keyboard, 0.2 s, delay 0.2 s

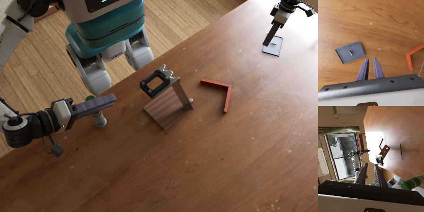R -149 752 406, 79 33 52, -41 91 5, 25. L 464 982 821, -16 97 -16, -50 -22 -84, 17. Base. Camera 1828, 0 89 46, 100 0 0

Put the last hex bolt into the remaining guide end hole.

L> d27 f15 w16 i3 q6 l2
